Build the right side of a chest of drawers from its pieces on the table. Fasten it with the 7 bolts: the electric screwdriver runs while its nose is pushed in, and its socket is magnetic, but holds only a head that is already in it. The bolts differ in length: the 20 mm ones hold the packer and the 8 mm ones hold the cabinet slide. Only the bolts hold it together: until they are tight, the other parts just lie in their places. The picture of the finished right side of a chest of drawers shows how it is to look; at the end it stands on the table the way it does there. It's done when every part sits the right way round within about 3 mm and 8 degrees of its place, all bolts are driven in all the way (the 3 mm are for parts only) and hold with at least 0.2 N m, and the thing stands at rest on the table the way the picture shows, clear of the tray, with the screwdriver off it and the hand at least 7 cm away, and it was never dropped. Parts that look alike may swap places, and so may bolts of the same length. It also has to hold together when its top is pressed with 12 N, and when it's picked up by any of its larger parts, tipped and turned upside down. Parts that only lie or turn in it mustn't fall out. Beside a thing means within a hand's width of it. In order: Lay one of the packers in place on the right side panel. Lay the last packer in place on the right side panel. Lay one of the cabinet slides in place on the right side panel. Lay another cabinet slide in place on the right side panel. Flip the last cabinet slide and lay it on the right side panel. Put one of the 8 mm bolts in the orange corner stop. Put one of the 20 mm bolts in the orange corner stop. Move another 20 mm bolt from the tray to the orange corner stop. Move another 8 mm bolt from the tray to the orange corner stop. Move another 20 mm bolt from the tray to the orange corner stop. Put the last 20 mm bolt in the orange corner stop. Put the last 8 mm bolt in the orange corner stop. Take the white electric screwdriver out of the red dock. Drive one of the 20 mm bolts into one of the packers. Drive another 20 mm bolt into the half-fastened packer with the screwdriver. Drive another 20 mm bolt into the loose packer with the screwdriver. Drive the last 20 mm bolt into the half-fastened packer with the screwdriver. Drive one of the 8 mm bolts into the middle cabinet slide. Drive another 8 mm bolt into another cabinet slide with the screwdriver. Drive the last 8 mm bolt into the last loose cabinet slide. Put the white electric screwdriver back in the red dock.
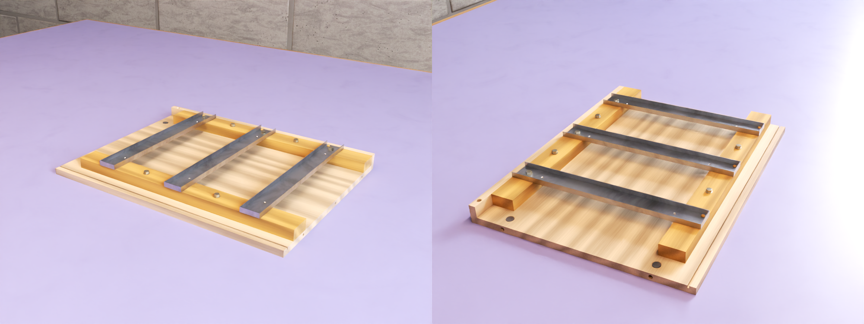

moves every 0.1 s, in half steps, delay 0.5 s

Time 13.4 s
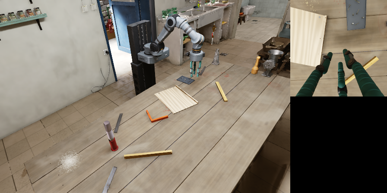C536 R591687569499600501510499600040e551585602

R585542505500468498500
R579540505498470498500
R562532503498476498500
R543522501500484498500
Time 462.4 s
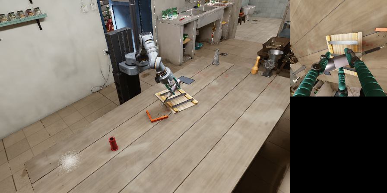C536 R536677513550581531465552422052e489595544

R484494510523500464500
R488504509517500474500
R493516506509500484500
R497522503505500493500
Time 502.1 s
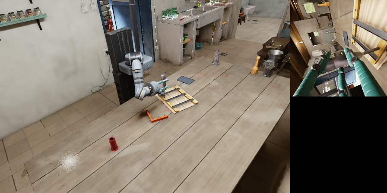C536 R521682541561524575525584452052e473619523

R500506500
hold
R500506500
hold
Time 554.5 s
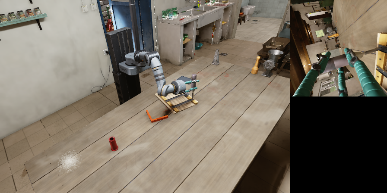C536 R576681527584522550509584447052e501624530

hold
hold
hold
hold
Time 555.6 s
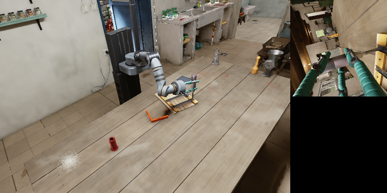C536 R576682527584522550509585447052e501624530

R500506500
hold
hold
hold
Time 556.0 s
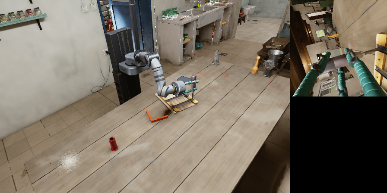C536 R576682527584522550509585448052e501625529

hold
R500508500
hold
hold
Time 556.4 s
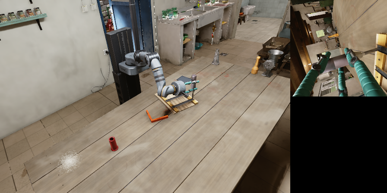C536 R576682527584522550509585448052e501625529

hold
hold
hold
hold
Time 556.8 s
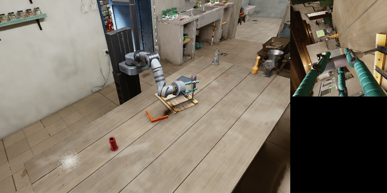C536 R576683527584522550509585448052e501625529

hold
hold
R500508500
hold
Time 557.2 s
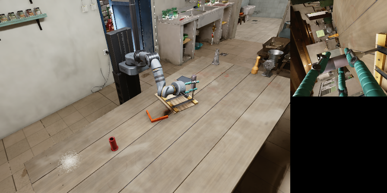C536 R576683527584522550509585448052e501625529

hold
hold
hold
hold
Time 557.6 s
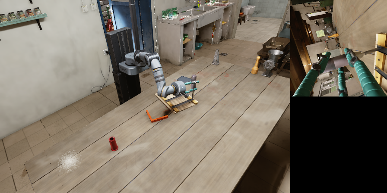C536 R576683527584522550509585448052e501625529

hold
hold
R500506502
hold
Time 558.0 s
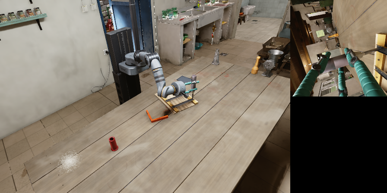C536 R576683527584522550509585448052e501625529

hold
R500506500
hold
R500508500
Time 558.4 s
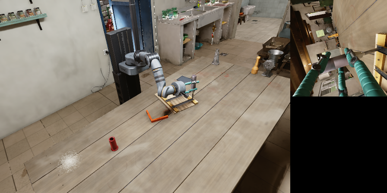C536 R576683527583522551510585447052e501626529

hold
hold
hold
hold
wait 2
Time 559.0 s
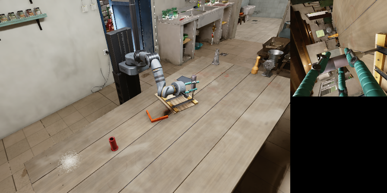C536 R576683527584522550509585448052e501626529

hold
hold
hold
hold
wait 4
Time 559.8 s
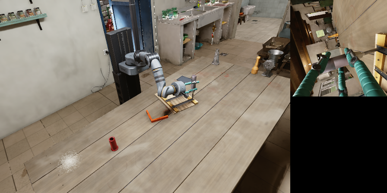C536 R576683527584522550509585448052e501626529

hold
hold
hold
hold
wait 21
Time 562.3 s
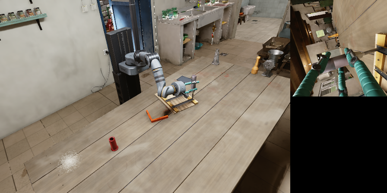C536 R576683527584522550509585448052e501626529

R500504502
R502502502
R505502503497498503500
R507500505495498505500
R512500508494500510500
R516500509492502512500
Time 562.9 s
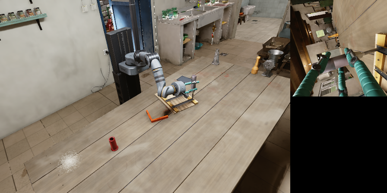C536 R576683527584522550509585448052e501625529

R521500514489500515500
R526502517488500519500
R531504518486500521500
R531506520484500522500
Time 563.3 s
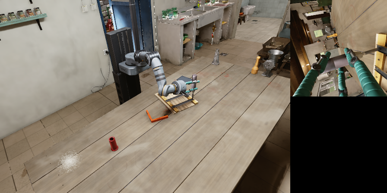C536 R577683528583525550507584446052e502624530

R531510520485500524500
R531512520485500524500
R531514520483500524500
R531514520483500524500
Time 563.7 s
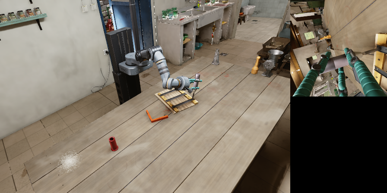C536 R583683531578541547495579439052e506616536

R531508518483500524500
R528502516483500526500
R521492514483500524500
R510488510484498522500
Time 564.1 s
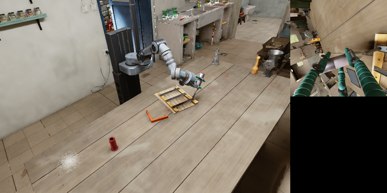C536 R590686536566563541479567429052e516607548

R488490501486496520500
R463496492487494517500
R439506483487490513500
R421512477489488513500
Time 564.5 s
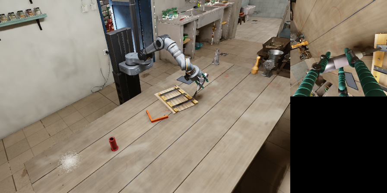C536 R596688539552579531467553421052e524603557

R412516473489486513500
R409516471489484513500
R408516472491484514500
R405516470491486514500
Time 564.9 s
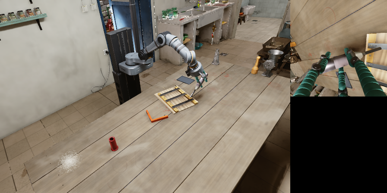C536 R590687538540589524465539415052e524600561

R407518468491486514500
R407520468491484514500
R413520470491486514500
R421522475492488512500
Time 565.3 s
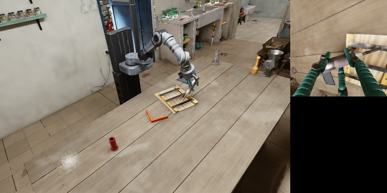C536 R573691532531593520471529409052e519596560

R439528483494490510500
R459532489497494507500
R478534493499496504500
R491532498
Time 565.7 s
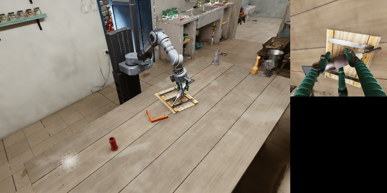C536 R550696525518597515479519404052e511594557

R498526500
R502518502
R502512500
R500506500
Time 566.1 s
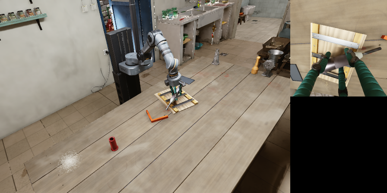C536 R541703522512598514484516403052e509596553

hold
R498498500
hold
hold
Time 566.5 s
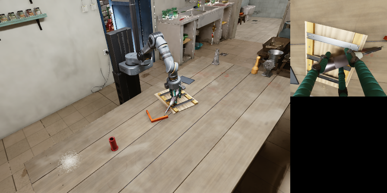C536 R541708522512598514484516403052e510598552

R500498500
hold
hold
hold
R500498502
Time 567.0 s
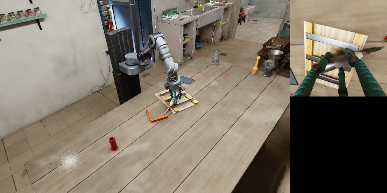C536 R541709522512598514484515403052e510598551

R500502502
R498506500
R498506500500500502500
R500506500
R500506500
R500496500
hold
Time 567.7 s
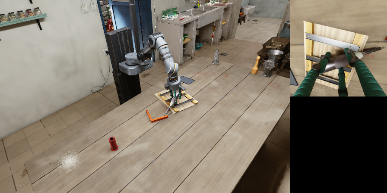C536 R541710522512598514484515402052e511599551

hold
hold
hold
hold
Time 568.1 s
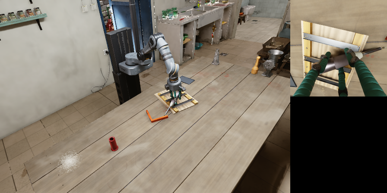C536 R541711522511599513484515402052e511599551

hold
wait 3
R498498500498500500500
hold
R498500502497498503500
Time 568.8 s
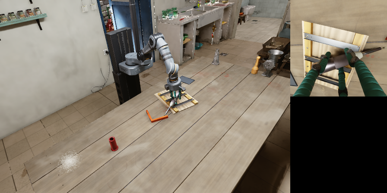C536 R541710522511598514484515403052e511599551

R496502501495496505500
R494500499495498505500
R490496494
R489494488500500500500
R490494482502502498500
R492496481502504498500
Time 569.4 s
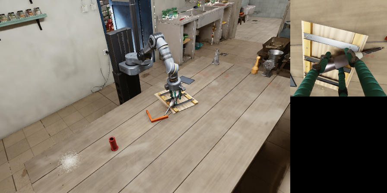C536 R540711522510599512485513402052e512599552

R488496482502504500500
R487494480502502500500
R485494481
R487498480498504500500
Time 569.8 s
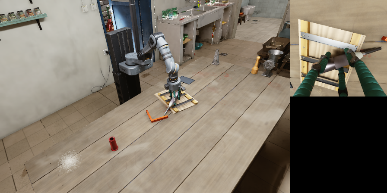C536 R539711521508599510485511402052e511599552

R492502481497508503500
R501506477495514505500
R510510473493520506500
R516508470493526506500
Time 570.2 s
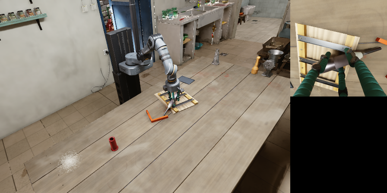C536 R536710516510599512483513402052e508600548

R515502466495530505500
R509500465497526503500
R498502472497518503500
R487502480497510503500
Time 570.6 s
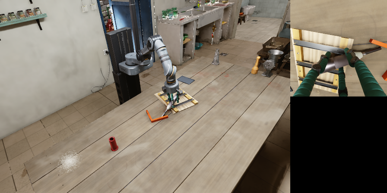C536 R535711511508599509475511404052e509603547

R480502486494502501500
R475500489496498501500
R475500491497496503500
R474500492
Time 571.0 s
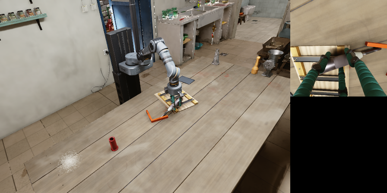C536 R537713504506600505455507411052e511607544

R474500492498496502500
R473498490
R475498491
R480498492
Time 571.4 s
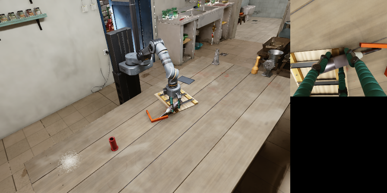C536 R533714502505600503452505412052e509607544

R486498493
R491498496
R494496499
R493492506502492498500
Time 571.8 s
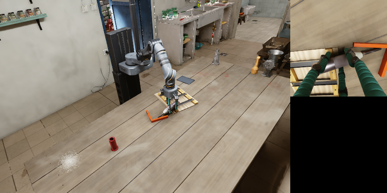C536 R527714500503600502452504412052e506606542

R491482514505486493500
R490478519508482488500
R494482518508486490500
R497488513505490495500
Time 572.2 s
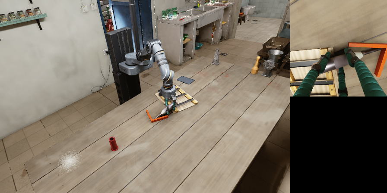C536 R525714499504600502452504412052e505606542

hold
R500496502502500500500
hold
R500498500
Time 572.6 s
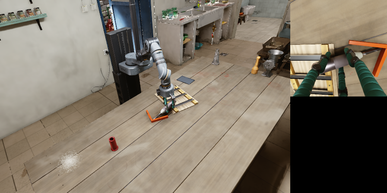C536 R523711502509599506461509408052e500603542

hold
hold
hold
hold
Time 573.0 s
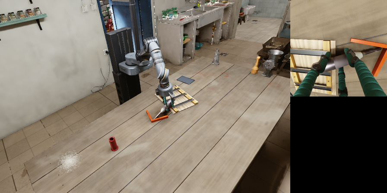C536 R523711503511599508464511407052e500602542

R500500498
R501504496
R501506494502500500500
R499502494
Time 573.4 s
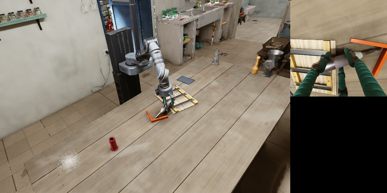C536 R523711503511599508464512407052e500602542

R497500495
R495500495
R493500495
R493500495
R492502494
